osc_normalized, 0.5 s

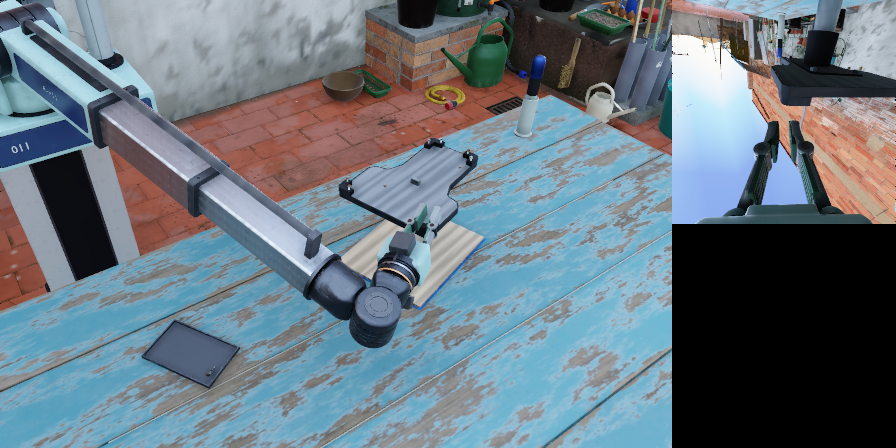R 783 468 239, -51 85 11, -86 -49 -14, 13. Base. Camera 1346 -88 878, -64 42 -65, 55 84 0

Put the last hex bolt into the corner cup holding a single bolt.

[-0.052, -0.226, -0.094, -0.051, -0.537, -0.083, 0.65, 0.000, 0.000, 0.000]
